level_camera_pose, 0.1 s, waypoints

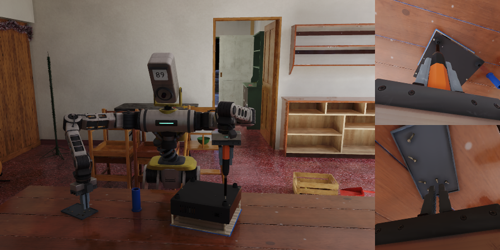R -472 661 1344, 0 100 0, 58 1 81, 8. L 148 402 1192, 1 100 0, -100 1 7, 27. Base. Camera 702, 0 21 98, 100 1 0
R382665586500600500558501581008 L537601548501600500400501507027 B500500500

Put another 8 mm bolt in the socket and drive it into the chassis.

R382668586500600499558501581009 L537603547500600500400500508008
